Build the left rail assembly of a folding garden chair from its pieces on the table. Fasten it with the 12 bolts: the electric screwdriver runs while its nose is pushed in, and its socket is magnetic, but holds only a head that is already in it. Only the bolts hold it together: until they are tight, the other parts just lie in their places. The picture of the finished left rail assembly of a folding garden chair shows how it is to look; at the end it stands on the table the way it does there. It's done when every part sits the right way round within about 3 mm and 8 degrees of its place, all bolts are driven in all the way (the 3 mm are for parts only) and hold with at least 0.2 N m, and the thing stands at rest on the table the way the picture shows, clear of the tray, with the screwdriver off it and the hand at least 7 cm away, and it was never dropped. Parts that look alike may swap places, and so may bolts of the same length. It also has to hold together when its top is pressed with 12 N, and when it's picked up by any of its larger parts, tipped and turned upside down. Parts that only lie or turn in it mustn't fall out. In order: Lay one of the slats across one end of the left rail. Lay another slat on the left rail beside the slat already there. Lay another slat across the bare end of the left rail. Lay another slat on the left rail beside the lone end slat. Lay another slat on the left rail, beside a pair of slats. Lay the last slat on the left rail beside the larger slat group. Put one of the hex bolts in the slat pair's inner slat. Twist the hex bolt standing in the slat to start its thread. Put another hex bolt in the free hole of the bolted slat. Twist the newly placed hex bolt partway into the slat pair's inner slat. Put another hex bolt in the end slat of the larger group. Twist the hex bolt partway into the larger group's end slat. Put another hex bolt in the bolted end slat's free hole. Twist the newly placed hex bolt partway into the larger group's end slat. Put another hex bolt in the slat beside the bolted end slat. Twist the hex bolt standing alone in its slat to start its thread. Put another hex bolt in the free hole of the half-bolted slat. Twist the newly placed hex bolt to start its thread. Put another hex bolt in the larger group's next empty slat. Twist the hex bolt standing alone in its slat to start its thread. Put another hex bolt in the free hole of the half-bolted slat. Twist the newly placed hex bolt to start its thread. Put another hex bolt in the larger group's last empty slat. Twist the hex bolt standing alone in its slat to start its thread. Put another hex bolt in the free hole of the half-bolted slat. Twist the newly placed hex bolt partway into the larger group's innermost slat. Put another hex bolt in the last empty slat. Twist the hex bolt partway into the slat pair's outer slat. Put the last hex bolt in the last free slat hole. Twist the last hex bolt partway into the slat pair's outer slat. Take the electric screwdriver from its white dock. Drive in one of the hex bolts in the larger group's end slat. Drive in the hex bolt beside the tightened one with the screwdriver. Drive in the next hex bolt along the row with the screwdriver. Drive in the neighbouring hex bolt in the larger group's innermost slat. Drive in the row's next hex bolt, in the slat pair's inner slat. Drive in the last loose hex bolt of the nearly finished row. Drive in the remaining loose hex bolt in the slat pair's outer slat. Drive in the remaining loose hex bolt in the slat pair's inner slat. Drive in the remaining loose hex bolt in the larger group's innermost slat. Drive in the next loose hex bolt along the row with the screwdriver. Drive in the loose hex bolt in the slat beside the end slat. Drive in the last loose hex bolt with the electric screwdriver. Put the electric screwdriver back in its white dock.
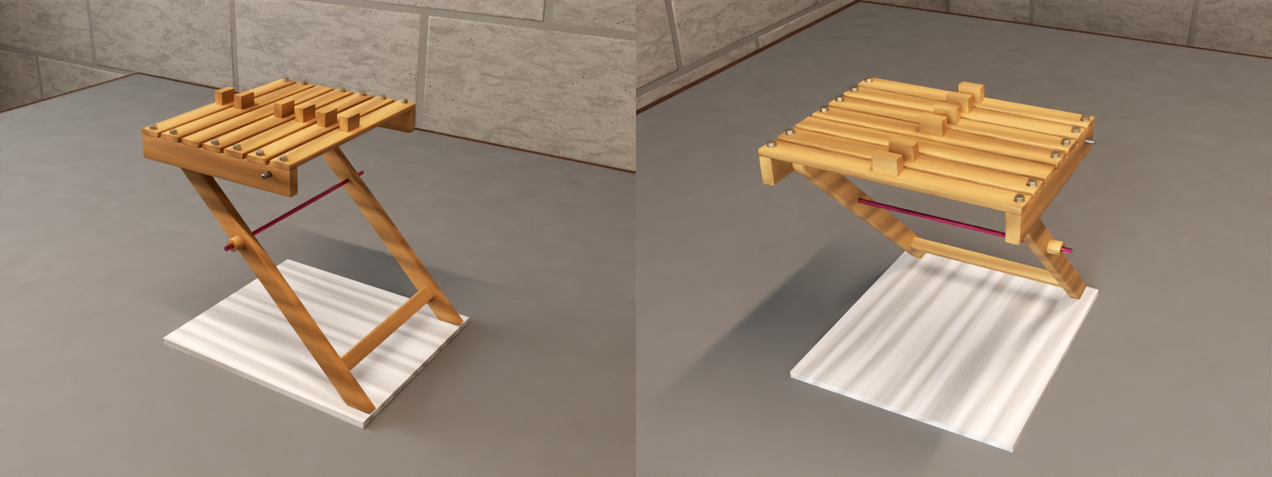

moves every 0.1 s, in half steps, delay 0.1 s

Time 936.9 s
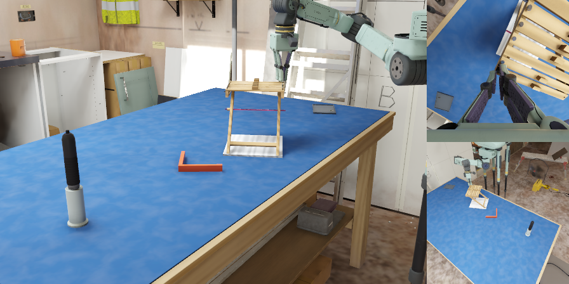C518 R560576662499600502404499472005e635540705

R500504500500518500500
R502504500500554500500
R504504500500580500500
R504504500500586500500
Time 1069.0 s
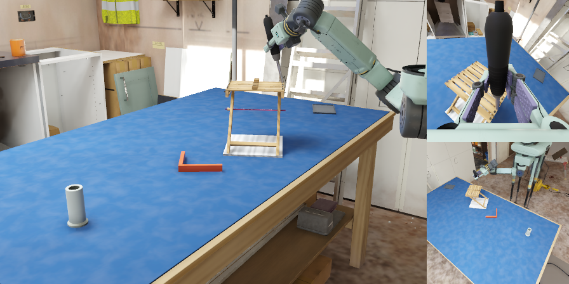C518 R550547639470546584589481542028e636578592

R530484510504500528500
R520488508502500520500
R510494504502500510500
R504498500
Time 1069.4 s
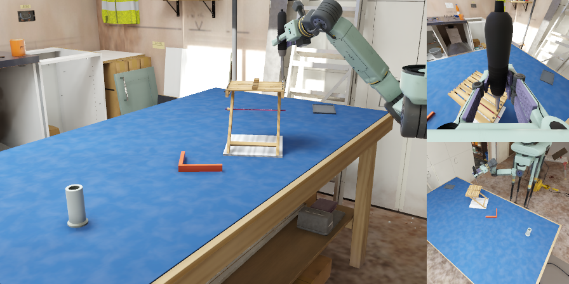C518 R556543642461536585591499542028e642588589

hold
hold
Re522480498
hold
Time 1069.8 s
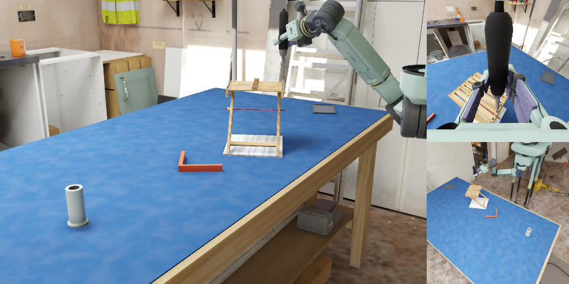C518 R556544642461536585591499542028e642588589

R502498500
hold
hold
hold
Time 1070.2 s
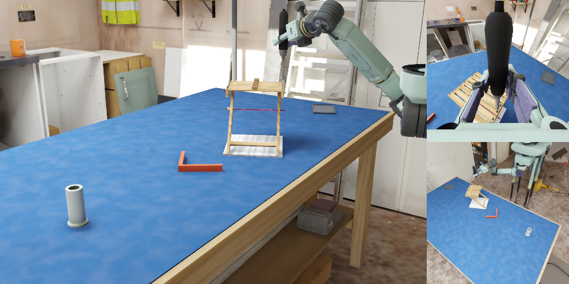C518 R556544642461536585591499542028e644585588

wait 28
R500500498
R500504498
R502506498502500502500
R502506498
R502506496
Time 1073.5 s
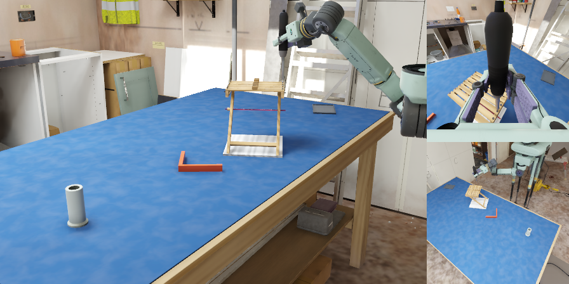C518 R556544641461535585591499542028e645586588

R500506496
R500508498
R502508498
R502506498
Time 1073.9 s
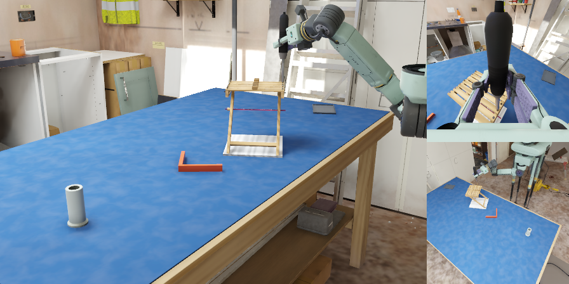C518 R556546641461535585591500542028e645588587

R500506498
R500506500
R500508500
R502508500
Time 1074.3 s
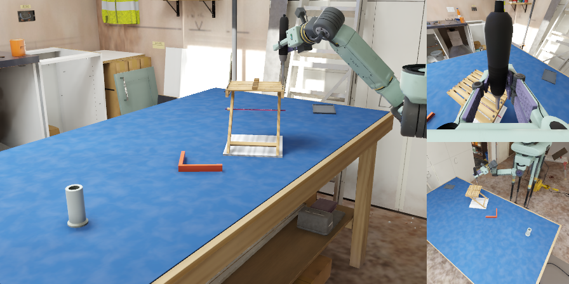C518 R557548641461535585591500542028e646590587

R500510500
R500510500
R500512500500500500500
hold
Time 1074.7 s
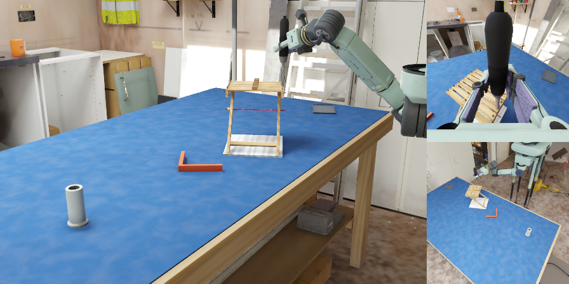C518 R557549641461534586591499542028e646591587

hold
hold
hold
R496508502
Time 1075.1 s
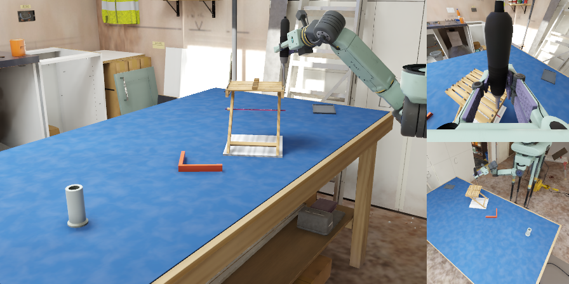C518 R557549640461534586591499542028e646591586

hold
R498508502
R498508502
hold
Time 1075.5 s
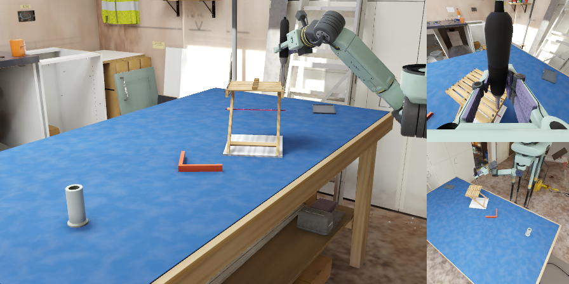C518 R557550640461534586591500542028e646591586

hold
R498508502
hold
R498510502
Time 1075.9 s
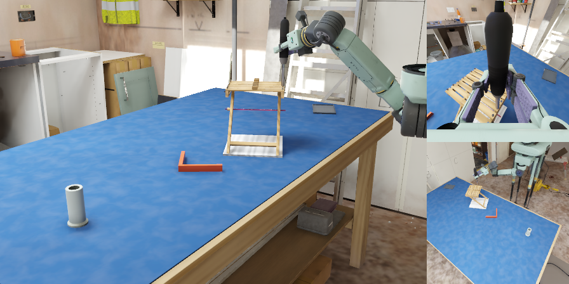C518 R557550640461534586591500542028e646592586

hold
hold
hold
hold
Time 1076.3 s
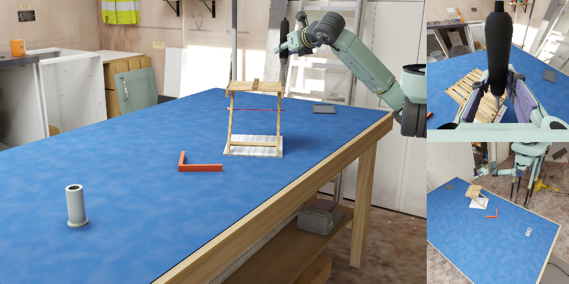C518 R557550640461534586591500542028e646592586

hold
R498508502
R498510502
hold
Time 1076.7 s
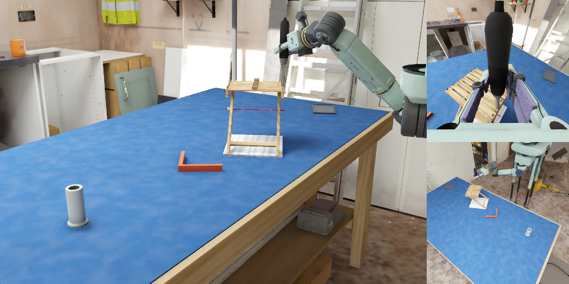C518 R557550640461534586591500542028e646592586

hold
hold
hold
hold
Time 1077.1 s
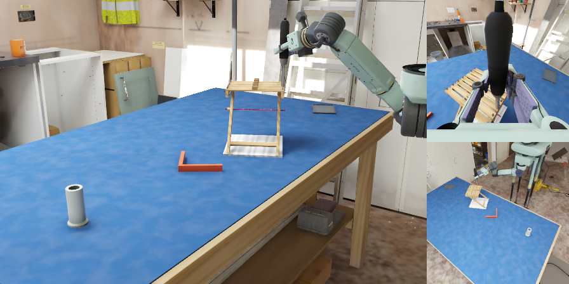C518 R557551640461534586591500542028e646592586

hold
R496508502
hold
R498510502
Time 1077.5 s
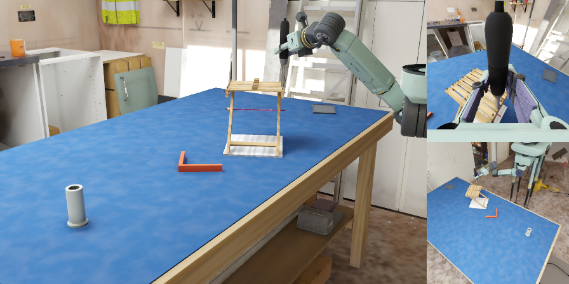C518 R557551640461534586591500542028e646592586

hold
R498508502
hold
R496508502
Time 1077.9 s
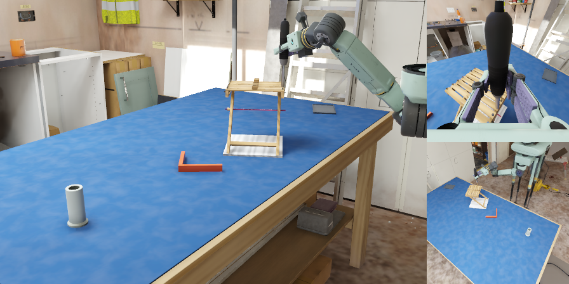C518 R557551640461534586591500542028e646592586

hold
R498510502
hold
hold
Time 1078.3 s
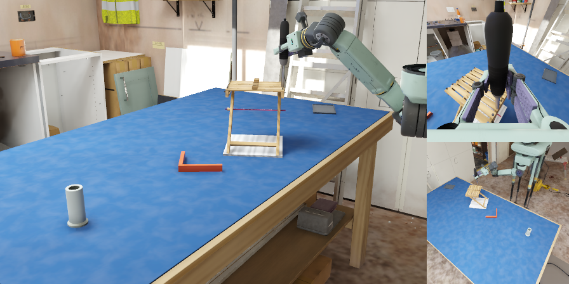C518 R557551640460534585591499542028e647593586

hold
hold
hold
Re448552498
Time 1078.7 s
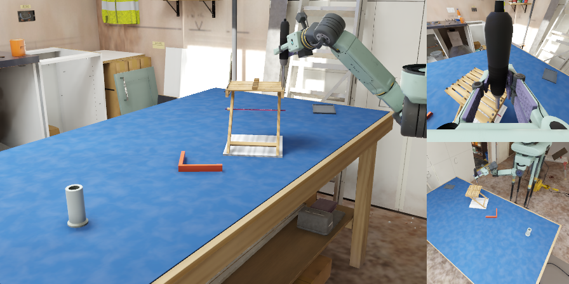C518 R557551640461534586591500542028e647593586

hold
hold
hold
hold
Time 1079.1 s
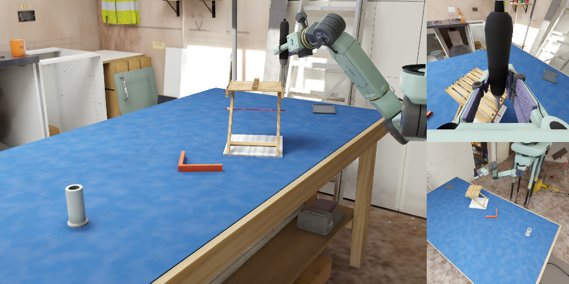C518 R557551640460534585591500542028e640599586

hold
hold
hold
hold
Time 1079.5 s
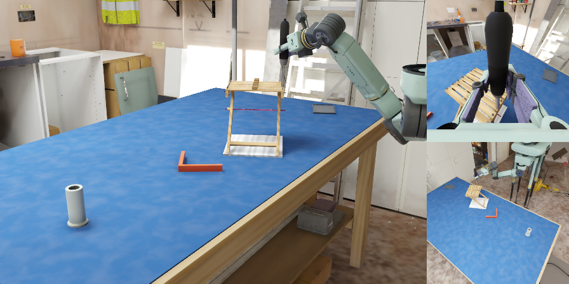C518 R557551640461534586591500542028e640599586

hold
hold
hold
hold
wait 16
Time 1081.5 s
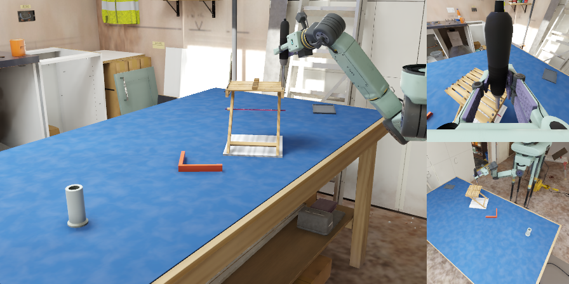C518 R557551640461534586591500542028e640599586

hold
hold
hold
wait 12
R494504502498500496500
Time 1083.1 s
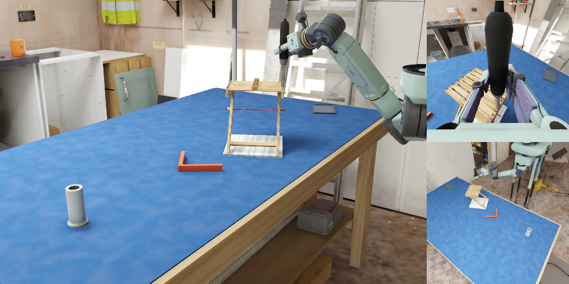C518 R557551640461534586591500542028e640599586

R490498504498500494500
R484500504498500488500
R478504504498500482500
R472506504498500476500
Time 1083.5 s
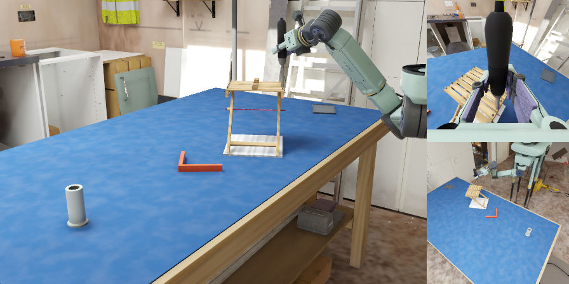C518 R555550641463538585591494542028e639595587

R470506504496500474500
R468506506496498474500
R468506504496498474500
R472506504498500474500
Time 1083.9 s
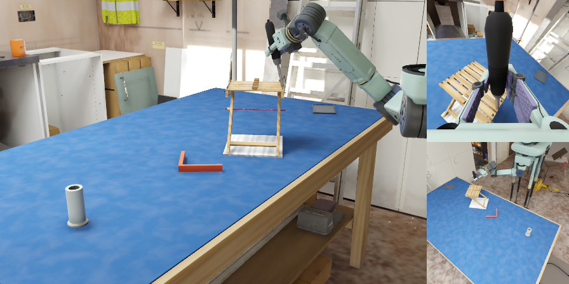C518 R548552642473548584587476542028e632583592

R476504502498500478500
R484498502498500488500
R494494500
R500490500
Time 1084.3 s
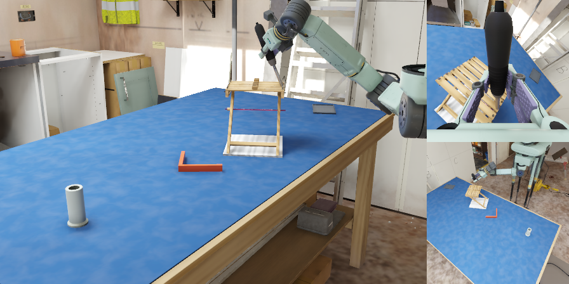C518 R545552642478552583584467543028e628577593

R502486500
R506482502502500506500
R514482504502500514500
R526482508504498522500
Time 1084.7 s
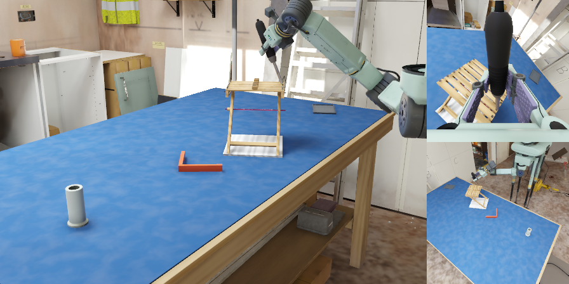C518 R546549643476550583586471542028e629577593

R534480512504498530500
R540480516504500534500
R538480516504500534500
R532484512506500530500
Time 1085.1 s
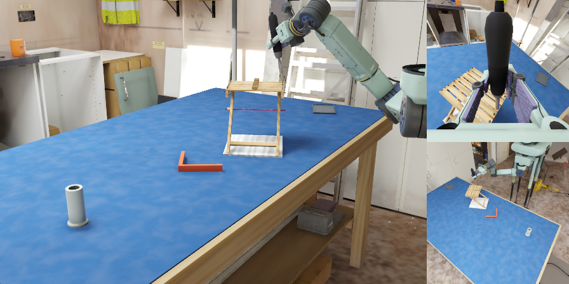C518 R553545645466542584590487543028e635584591

R526488510504500524500
R514492504502500514500
R506496502
hold
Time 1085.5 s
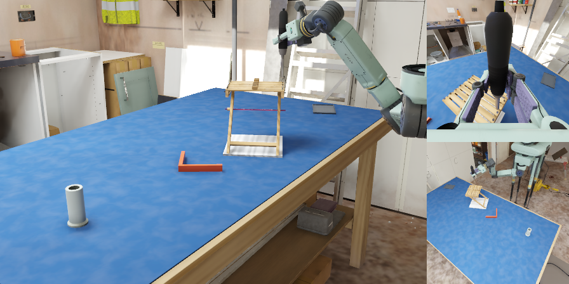C518 R557543647460535585591499542028e639592588

hold
hold
Re524480500
hold
hold
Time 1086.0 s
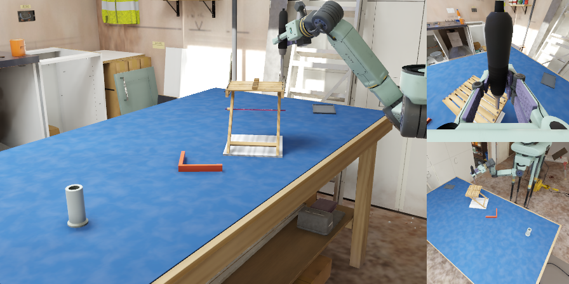C518 R557543647461534585591499542028e640590588

hold
R500498500
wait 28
R500502498
R500504498
R502506498
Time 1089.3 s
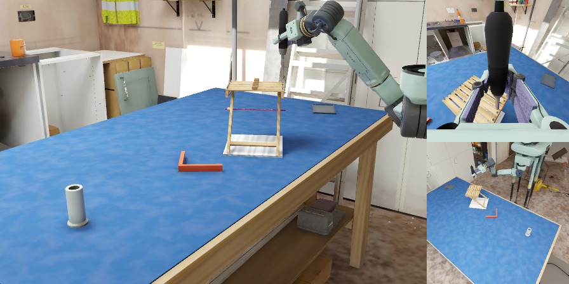C518 R557544647460535585591499542028e642590588

R502508496
R502508496
R500508496
R500508498
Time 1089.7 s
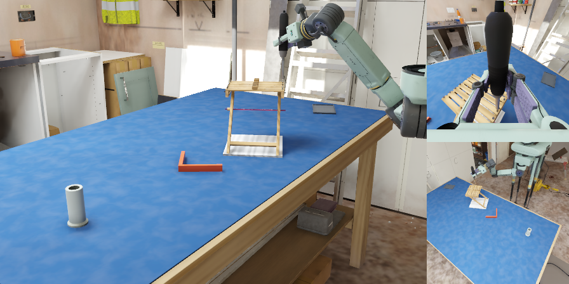C518 R557545646461534585591499542028e642591588

R500508498
R502508500
R502506500
R500506500
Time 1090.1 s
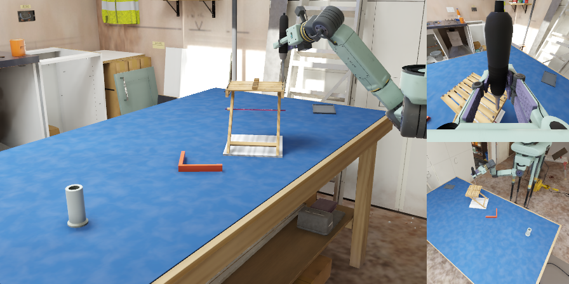C518 R557547646461535585591499542028e643593587

R500508498
R500510498
R500510500
R500512500
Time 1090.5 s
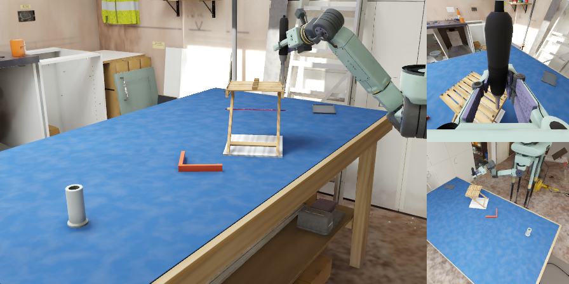C518 R557549646460534585591499542028e643594587

hold
hold
R500508502
R498510502
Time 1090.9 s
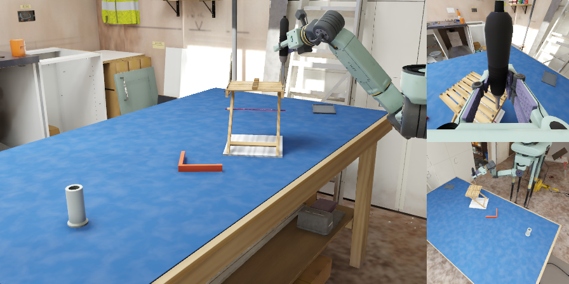C518 R558549646460534586591499542028e643595586

hold
hold
hold
R498508502
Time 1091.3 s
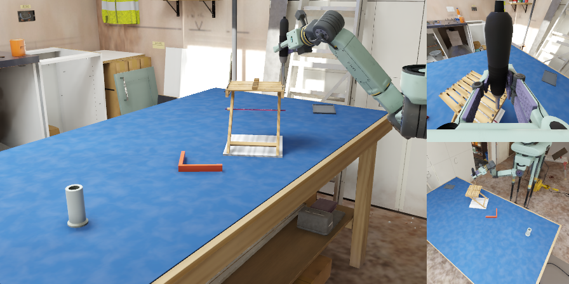C518 R558550646460534585591499542028e643595586

hold
hold
R498508502
hold
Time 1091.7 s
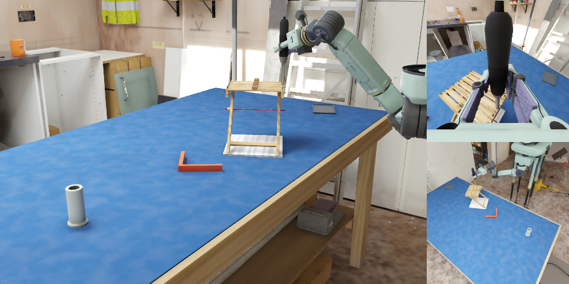C518 R558550646460534585591499542028e643595586

R496510500
hold
R494508500
hold
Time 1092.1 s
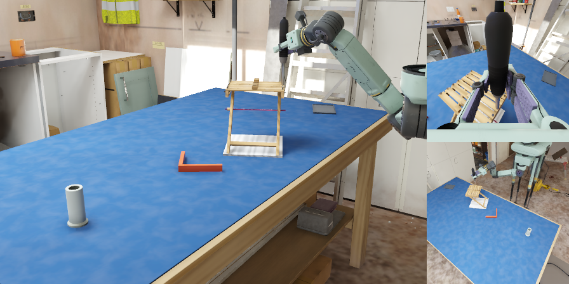C518 R557550646461534585591499542028e643595586

R494510500
hold
hold
hold
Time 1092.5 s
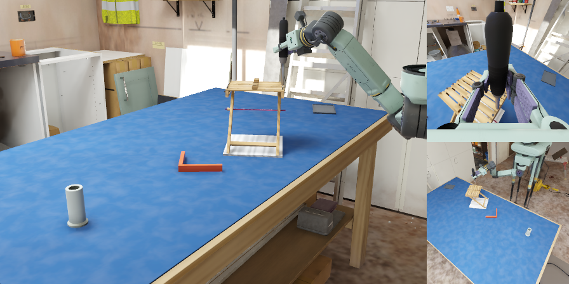C518 R557550646461534586591498542028e643595586

hold
R496510502
hold
hold
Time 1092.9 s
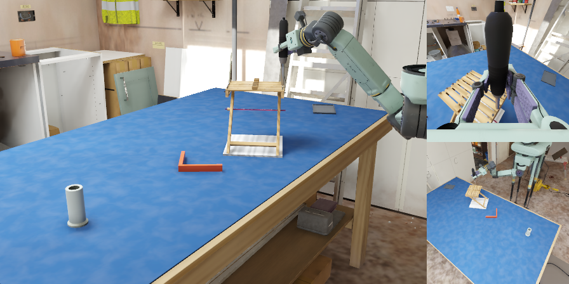C518 R557550646461534586591498542028e643595586

hold
R496510500
hold
hold
